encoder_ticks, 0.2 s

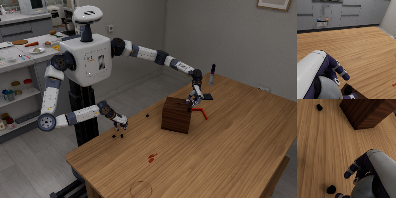R joints 31 37 -70 120 33 -58 13, 366 -13 72, 0 0 -100, 47 88 0, 19, tips 15 23 125, 15 71 125, 6 44 74, -10 40 66, -21 39 60. L joints 56 57 -58 61 127 -56 -14, 636 349 226, -13 -71 -69, -98 18 0, 16, tips 15 -25 124, 15 -69 126, 7 -44 74, -10 -40 66, -22 -39 59. Torso joints 758. Base. Camera 1317 -782 1065, -58 62 -53, 72 69 2
2399,2469,1247,3413,2427,1394,2195,19,15,23,125,15,71,125,6,44,74,-10,40,66,-21,39,60,2683,2691,1387,2742,3492,1410,1887,16,15,-25,124,15,-69,126,7,-44,74,-10,-40,66,-22,-39,59,758,0,0,2048

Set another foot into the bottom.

2394,2466,1244,3401,2422,1405,2191,19,15,23,125,16,71,125,6,44,74,-10,40,65,-21,39,59,2659,2727,1419,2741,3542,1367,1868,16,15,-25,125,15,-69,126,7,-44,74,-10,-40,66,-22,-39,59,758,0,0,2048
